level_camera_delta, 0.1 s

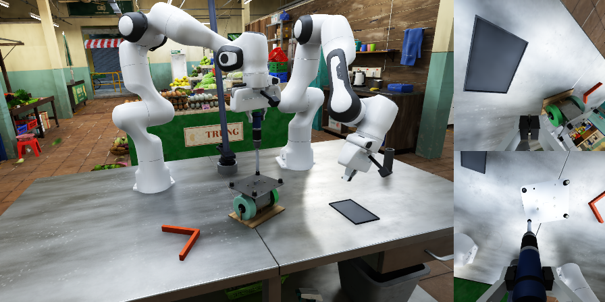R 96 207 1004, 1 100 -1, -84 0 -54, 31. L 394 405 900, -43 90 -11, -66 -40 -63, 3. Camera 541, -1 31 95, 100 5 0

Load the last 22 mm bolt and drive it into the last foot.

R500507500500500499469 L495494505506484507497
